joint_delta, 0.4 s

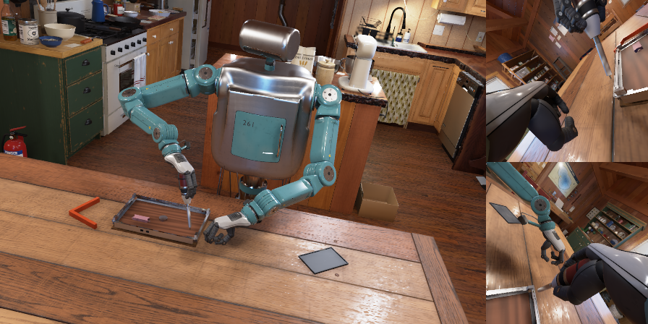R joints 51 64 -60 119 56 -34 12, 484 -182 179, 23 19 -95, 68 67 30, 26, tips 16 25 124, 24 66 125, 6 66 124. L joints 45 7 -49 66 53 -30 -24, 586 -59 72, 26 -33 -91, -57 71 -42, 2, tips 18 -35 107, 18 -60 108, 7 -43 74. Torso joints 318. Base. Camera 1663 115 911, -89 -9 -44, -16 98 12

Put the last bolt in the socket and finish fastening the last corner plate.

R477498494481484531492485t503533487i498487495m499486495 L498501501502497500503501t500500500i500500500m500500500
